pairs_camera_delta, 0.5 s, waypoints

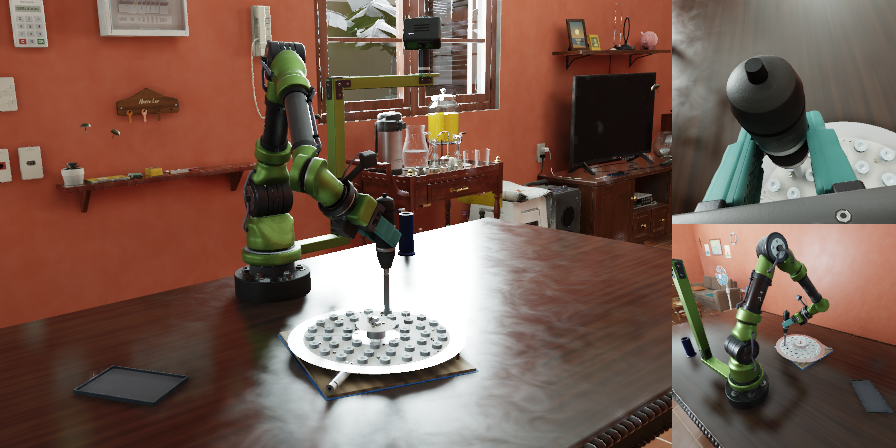R 88 21 1258, 61 46 64, 67 13 -73, 36. Camera 1228, -3 -98 -21

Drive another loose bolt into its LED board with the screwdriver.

position x=-3 y=+0 z=+3 rotation rx=+0.1 ry=+0.1 rz=-0.1 grip=-10
